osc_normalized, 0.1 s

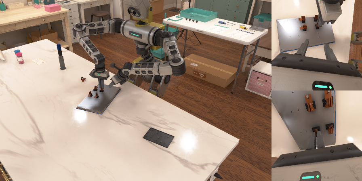R 374 -81 814, 0 0 -100, 38 -92 0, 6. L 376 51 887, 0 -64 -77, -100 0 0, 53. Base. Camera 1246 1035 1683, -62 -56 -54, -67 74 0

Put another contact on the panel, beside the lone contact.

[-0.001, 0.001, -0.005, 0.000, 0.000, 0.000, 0.89, 0.000, 0.012, -0.005, 0.025, -0.005, 0.001, 0.04, 0.000, 0.000, 0.000]
